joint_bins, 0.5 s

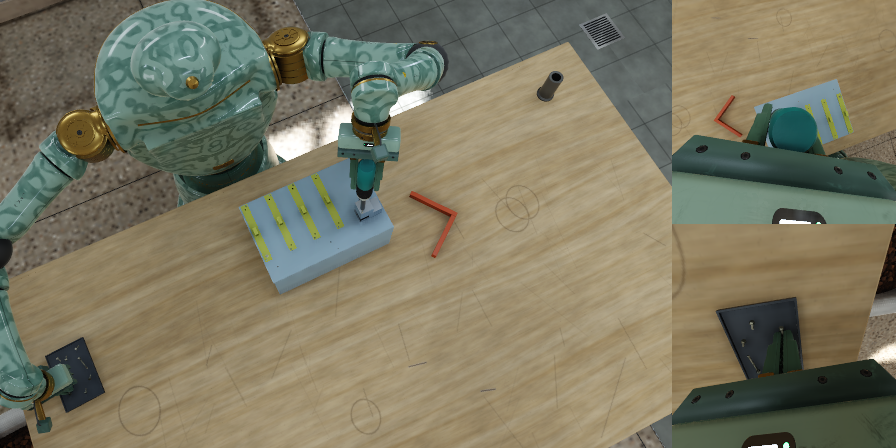R joints 87 68 -74 69 116 -102 -155, 546 -548 15, 0 0 -100, 13 -99 0, 2. L joints 124 53 -58 107 151 -133 78, 506 238 377, 41 -23 -88, -50 -86 -1, 33. Torso joints 179. Base. Camera 864 8 1384, -29 13 -95, 43 90 0

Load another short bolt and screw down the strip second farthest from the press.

133 138 135 154 142 121 136 0 124 130 129 133 125 131 127 0 128 128 128 128
